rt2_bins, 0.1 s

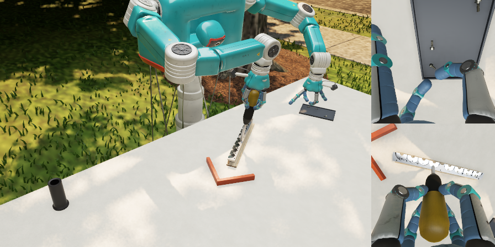R 407 -78 195, -11 -2 -99, 9 100 -3, 26, tips 0 -19 123, 21 0 122, 0 20 123, -19 0 123. L 387 394 27, -5 2 -100, 90 -44 -5, 12, tips 0 13 111, 90 0 114, 0 -13 111, -96 0 108. Base. Camera 1002 -911 734, -64 56 -53, 66 75 0

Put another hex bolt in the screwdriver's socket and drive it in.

0 124 126 128 130 123 128 232 128 128 128 128 128 128 128 128 128 128 128 128 128 128 128 128 128 128 229 128 128 128 128 128 128 128 128 128 128 128 128 128 128 128
